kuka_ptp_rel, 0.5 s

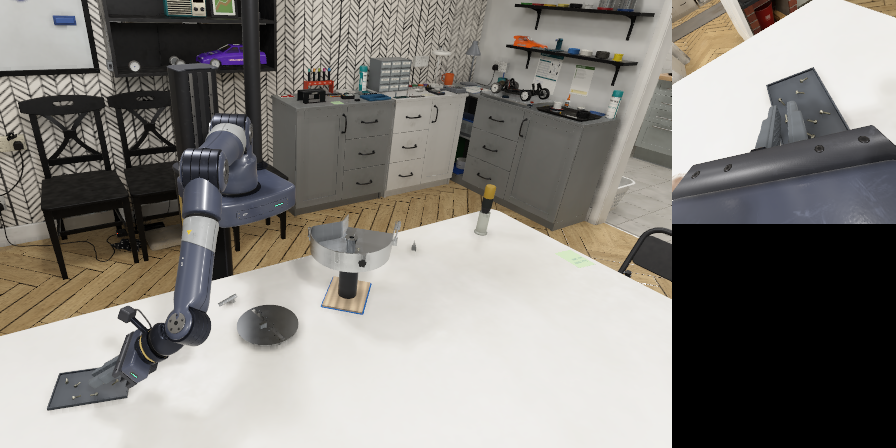R joints 39 91 38 -66 67 -59, 429 -541 49, -46 -71 -54, -84 54 2, 12. Torso joints 585. Base. Camera 1225 -650 776, -65 61 -46, 66 75 5

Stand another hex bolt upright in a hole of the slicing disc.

PTP_REL {A1 -0.04, A2 3.20, A3 -2.01, A4 -3.18, A5 -0.79, A6 1.90}
